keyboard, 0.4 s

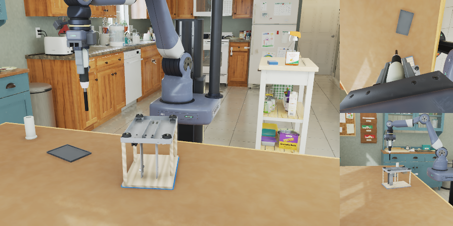R -278 142 1002, -1 100 1, 11 -1 99, 34. Base. Camera 484, 0 28 96, 100 0 0

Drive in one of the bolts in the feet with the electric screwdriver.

> d68 f1 s60 x34
